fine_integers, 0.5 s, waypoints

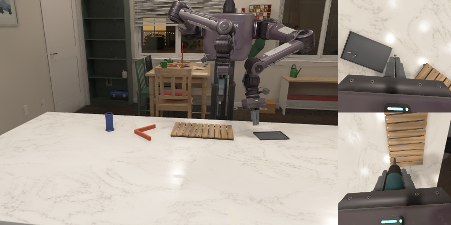R 527 -37 997, 0 0 -100, -100 0 0, 33. L 502 140 839, 31 15 -94, 51 -86 3, 2. Base. Camera 1772 -85 1273, -94 -15 -30, -16 99 0
52700,-3697,99719,22178,-22218,58,3309,50198,14001,83888,-29226,-8069,-5277,220,0,0,0

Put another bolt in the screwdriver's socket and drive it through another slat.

52677,-3591,99860,22175,-22216,71,0,50915,9640,84064,-30631,4943,-10622,481,3,-18,4
